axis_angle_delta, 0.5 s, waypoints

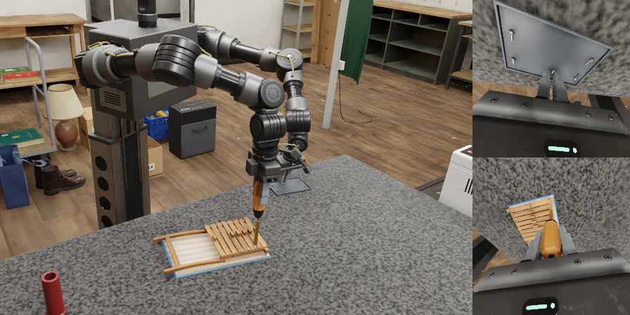R 619 -223 206, -2 -3 -100, 78 -62 0, 31. L 503 221 17, -26 16 -95, -53 -85 0, 7. Base. Camera 1051 -1158 829, -43 79 -44, 86 50 5

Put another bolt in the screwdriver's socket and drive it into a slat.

right position: 0.0 -0.3 0.1; rotation: -0.65 0.73 0.20 0.1; gripper: 0.0
left position: -0.1 0.0 -0.1; rotation: -0.91 0.41 -0.06 0.1; gripper: 0.8
base: 0.0 0.0 0.0
